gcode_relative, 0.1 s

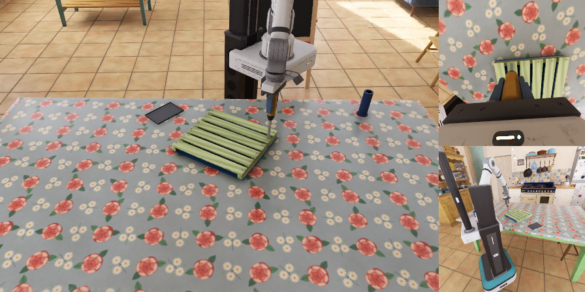R 332 -396 944, -1 0 -100, 21 -98 0, 30. Base. Camera 957 -1316 1672, -54 55 -64, 72 69 0

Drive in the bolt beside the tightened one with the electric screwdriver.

G91 G1 X0.0 Y0.0 Z-0.3 A0.0 B0.0 C0.0 S8.8
